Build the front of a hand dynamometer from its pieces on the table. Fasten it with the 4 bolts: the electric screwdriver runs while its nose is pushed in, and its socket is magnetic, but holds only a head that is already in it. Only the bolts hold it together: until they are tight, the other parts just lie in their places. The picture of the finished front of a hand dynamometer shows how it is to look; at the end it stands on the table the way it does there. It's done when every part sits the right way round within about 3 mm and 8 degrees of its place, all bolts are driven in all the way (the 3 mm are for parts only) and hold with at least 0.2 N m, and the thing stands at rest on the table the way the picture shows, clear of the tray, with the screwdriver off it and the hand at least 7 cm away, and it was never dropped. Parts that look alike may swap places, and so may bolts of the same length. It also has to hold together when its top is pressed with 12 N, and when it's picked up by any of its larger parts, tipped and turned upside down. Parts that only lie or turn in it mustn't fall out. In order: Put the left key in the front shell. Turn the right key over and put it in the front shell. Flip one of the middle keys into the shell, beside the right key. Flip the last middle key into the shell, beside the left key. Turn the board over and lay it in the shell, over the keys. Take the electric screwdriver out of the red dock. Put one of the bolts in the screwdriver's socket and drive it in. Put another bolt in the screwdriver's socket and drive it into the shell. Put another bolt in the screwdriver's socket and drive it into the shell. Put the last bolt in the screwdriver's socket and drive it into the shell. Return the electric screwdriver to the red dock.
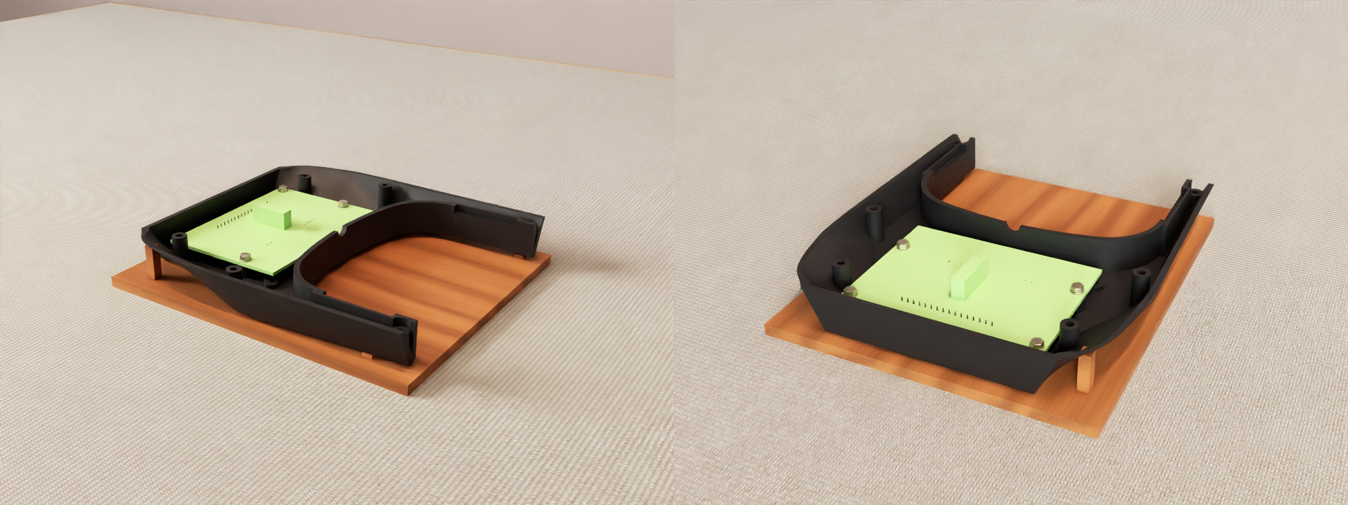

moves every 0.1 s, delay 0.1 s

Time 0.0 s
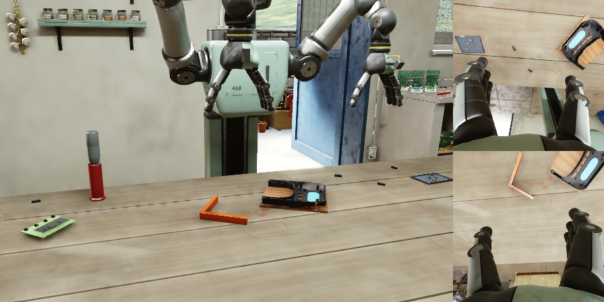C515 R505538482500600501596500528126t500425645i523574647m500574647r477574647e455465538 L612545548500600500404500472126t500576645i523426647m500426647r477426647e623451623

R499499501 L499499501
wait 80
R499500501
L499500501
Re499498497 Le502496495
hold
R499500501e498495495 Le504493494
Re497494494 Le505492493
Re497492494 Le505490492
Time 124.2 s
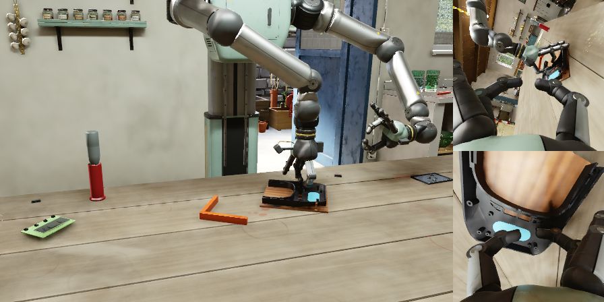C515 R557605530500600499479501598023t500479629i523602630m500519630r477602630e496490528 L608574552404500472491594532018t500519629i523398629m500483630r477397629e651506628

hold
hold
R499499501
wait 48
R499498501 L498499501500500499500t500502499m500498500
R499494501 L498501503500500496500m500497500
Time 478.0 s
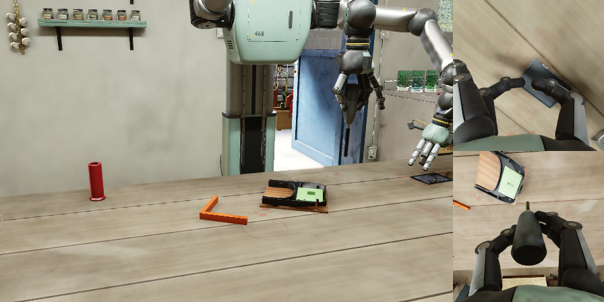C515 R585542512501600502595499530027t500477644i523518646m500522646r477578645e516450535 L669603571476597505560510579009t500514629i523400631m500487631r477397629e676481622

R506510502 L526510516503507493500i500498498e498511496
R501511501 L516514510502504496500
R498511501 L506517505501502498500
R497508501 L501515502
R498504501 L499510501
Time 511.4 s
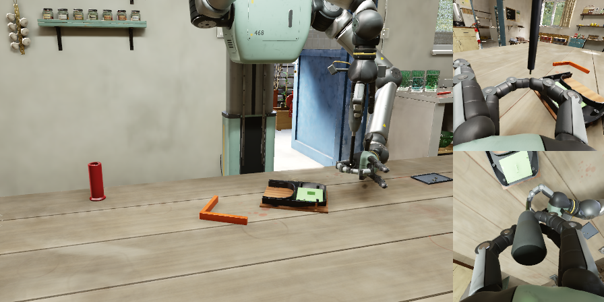C515 R591549517500600502544498590027t500477644i523518646m500522646r477578645e524447540 L588592517438500422422500562000t500509629i523404634m500496630r477403634e650533623

R495502505500494500500 L508499512500501500500t500507500m500490500r500495496
R492503507500490500500 L511499517500501499500t500507500i500496496m500490500
R490505508500487500500 L511499515500503497500t500506500i500496496
R490507509500486500500 L506500509500506496500
R490508510500485500500 L500500499501510494500i500498498r500499499
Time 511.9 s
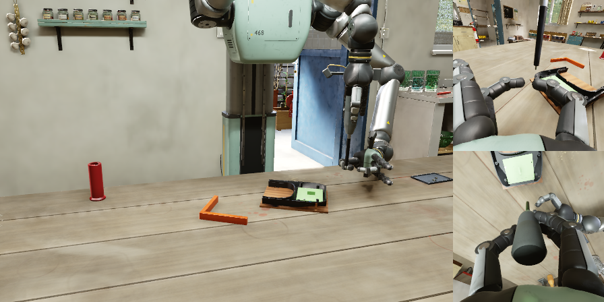C515 R588551520499600502528498596027t500477644i523518646m500522646r477578645e522446539 L593592524435502424424502565012t500516629i523402633m500486630r477398630e654530627

R489508509500485500500 L494501492501513491500
R489507508500485500500 L491500488501514490500
R489507510500485500500 L489501487501515490500i500495495
R490507511500485500500e495505495 L489501487500515490500
R490508510500485500500 L490501488500515490500
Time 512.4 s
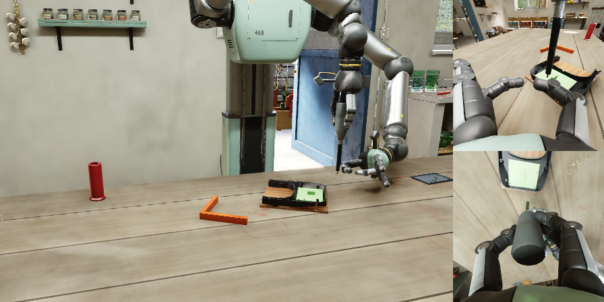C515 R583557525499600502500498600027t500477644i523518646m500522646r477578645e519445538 L589593519420514442443511581014t500517629i523403634m500485630r477397629e657523616

R489508509500485500500 L490501488501516491500
R489507510500485500500 L490500487500516491500
R490507510500485500500 L489501487500516491500
R490507510500485500500 L489501487500516492500
R489507510500485500500 L489500487500516493500
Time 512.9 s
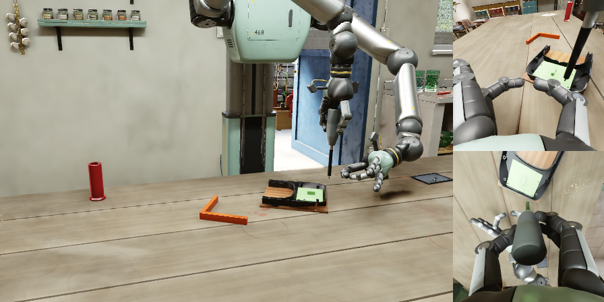C515 R578562530498600501471498596027t500477644i523518646m500522646r477578645e516446536 L584595512410528467472518594014t500517629i523402633m500485630r477397629e651517598

R490507509501486500500 L489501488500515493500
R491508508500488500500 L487501489499513494500
R493509506500491500500 L485503491500510495500
R496509505500494500500e499511496 L483504494500506497500
R497509503 L482505498500503499500
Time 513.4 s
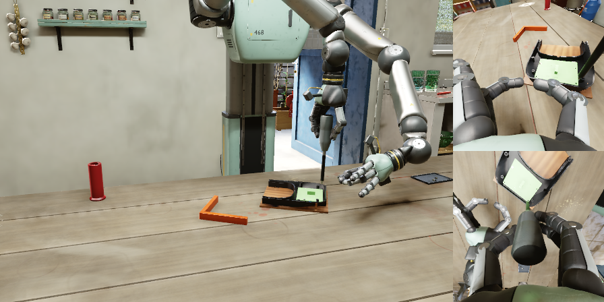C515 R574567533498600501451498587027t500477644i523518646m500522646r477578645e516446536 L578597506408537489496520598014t500517629i523402633m500485630r477397629e637514582

R498507502 L484505500
R499504501 L488503500
R499502501 L493501500
hold
hold
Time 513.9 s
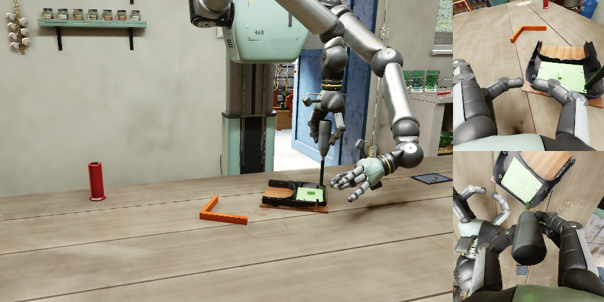C515 R573571533498600501450498587027t500477644i523518646m500522646r477578645e516450535 L572599505408537490498520598014t500517629i523402633m500485630r477397629e630517579

hold
hold
hold
hold
hold
hold
hold
hold
hold
hold
hold
hold
hold
hold
hold
hold
hold
hold
hold
hold
hold
Ri500476489
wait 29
Rm500475489
R499499501
R500500501
R500500501
R499500501
R499500501
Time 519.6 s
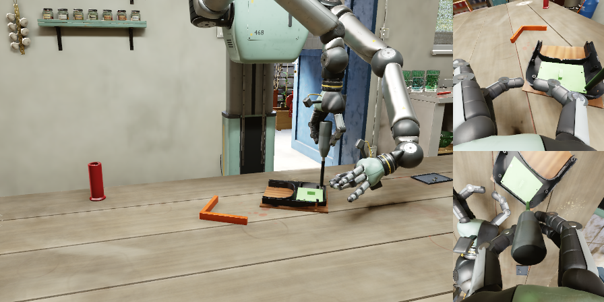C515 R574571533498600501450498587027t500477644i523518646m500522646r477578645e516451535 L572599505408537490498520598014t500517629i523402633m500485630r477397629e630517579

R499501501
hold
hold
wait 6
R498499501
hold
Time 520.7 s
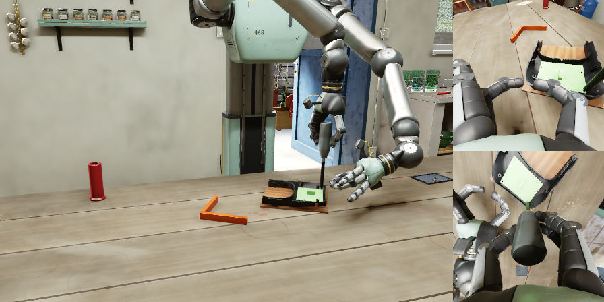C515 R574572533498600501450498587027t500477644i523518646m500522646r477578645e517451535 L572599505408537490498520598014t500517629i523402633m500485630r477397629e630517579

R499499501
R499499501
hold
R499499501
R499499501
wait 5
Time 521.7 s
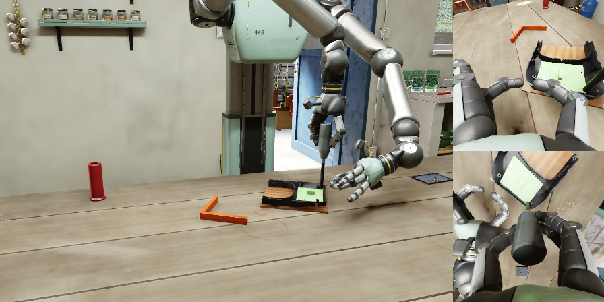C515 R574573533498600501450498587027t500477644i523518646m500522646r477578645e517452535 L572599505408537490498520598014t500517629i523402633m500485630r477397629e630517579

hold
hold
R499500501
R499502501
R499504501
